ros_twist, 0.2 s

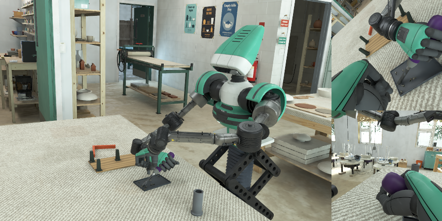R 404 31 54, -65 35 -67, 0 88 47, 0, tips 35 62 104, 20 35 72, 5 36 68, -9 32 63, -22 31 60. L 576 85 94, 0 1 -100, -16 99 1, 0, tips 21 -44 81, 17 -48 124, 6 -43 74, -10 -40 66, -22 -39 60. Base. Camera 1114 1171 686, -47 -84 -25, -88 48 5

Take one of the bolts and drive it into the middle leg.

right_twist: {linear: {x: 0.001, y: 0.004, z: -0.004}, angular: {x: 0.01, y: -0.02, z: 0.00}}
right_gripper: {position: 0.000}
right_thumb: {thumb_x: 0.000, thumb_y: 0.000, thumb_z: 0.000}
right_index: {index_x: 0.000, index_y: 0.000, index_z: 0.000}
right_middle: {middle_x: 0.001, middle_y: 0.000, middle_z: 0.005}
right_ring: {ring_x: 0.000, ring_y: 0.000, ring_z: 0.000}
right_little: {little_x: 0.000, little_y: 0.000, little_z: 0.000}
left_twist: {linear: {x: 0.000, y: 0.000, z: 0.000}, angular: {x: 0.00, y: 0.00, z: 0.00}}
left_gripper: {position: 0.000}
left_thumb: {thumb_x: 0.000, thumb_y: 0.000, thumb_z: 0.000}
left_index: {index_x: 0.000, index_y: 0.000, index_z: 0.000}
left_middle: {middle_x: 0.000, middle_y: 0.000, middle_z: 0.000}
left_ring: {ring_x: 0.000, ring_y: 0.000, ring_z: 0.000}
left_little: {little_x: 0.000, little_y: 0.000, little_z: 0.000}
cmd_vel: {linear: {x: 0.000, y: 0.000}, angular: {z: 0.00}}
